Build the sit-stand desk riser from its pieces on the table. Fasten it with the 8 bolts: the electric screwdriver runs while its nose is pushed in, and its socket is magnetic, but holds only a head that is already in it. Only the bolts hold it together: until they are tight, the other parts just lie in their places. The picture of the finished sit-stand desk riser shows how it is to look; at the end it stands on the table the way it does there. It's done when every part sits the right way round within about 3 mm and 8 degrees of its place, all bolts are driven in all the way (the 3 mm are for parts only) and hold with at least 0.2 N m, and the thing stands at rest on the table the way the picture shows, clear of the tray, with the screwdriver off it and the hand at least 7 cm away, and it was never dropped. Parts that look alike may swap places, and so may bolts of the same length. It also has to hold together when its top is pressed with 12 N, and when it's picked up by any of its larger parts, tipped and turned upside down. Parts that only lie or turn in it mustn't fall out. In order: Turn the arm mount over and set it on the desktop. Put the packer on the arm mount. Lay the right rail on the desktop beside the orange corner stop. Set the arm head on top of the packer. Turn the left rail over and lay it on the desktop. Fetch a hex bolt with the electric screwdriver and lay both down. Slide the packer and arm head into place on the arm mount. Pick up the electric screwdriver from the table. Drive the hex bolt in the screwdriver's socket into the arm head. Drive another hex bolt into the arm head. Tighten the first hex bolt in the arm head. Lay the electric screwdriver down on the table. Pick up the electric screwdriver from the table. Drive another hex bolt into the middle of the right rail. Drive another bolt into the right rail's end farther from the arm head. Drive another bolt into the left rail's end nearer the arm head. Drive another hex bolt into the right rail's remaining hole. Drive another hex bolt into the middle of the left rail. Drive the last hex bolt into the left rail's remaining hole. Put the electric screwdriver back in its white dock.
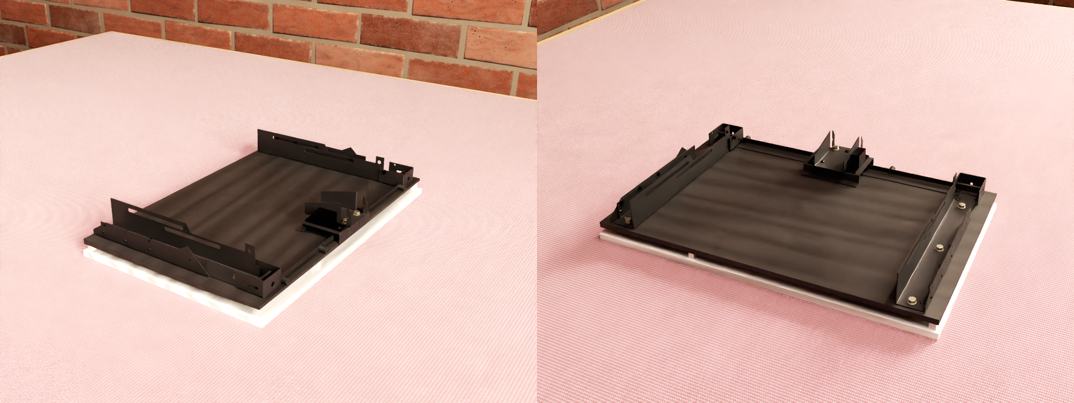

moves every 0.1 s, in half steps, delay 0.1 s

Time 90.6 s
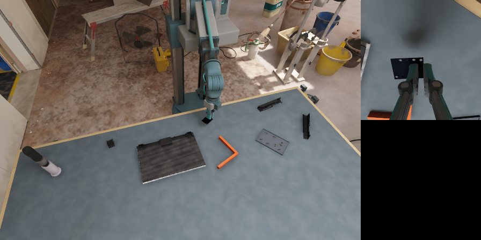C552 R530707414500600502570499571007e534644439

R380490439500530500500
R380488439500530502500
R382490436500530502500
R385490434500532502500
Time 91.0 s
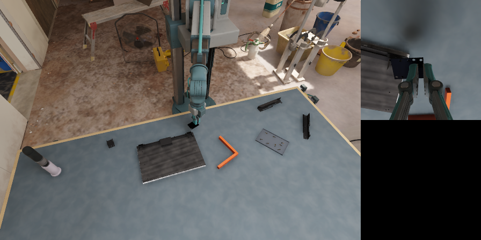C552 R511705405500600502581499558007e519643430

R385492434500532500500
R385490434500532500500
R386488436500530500500
R392494441500528502500
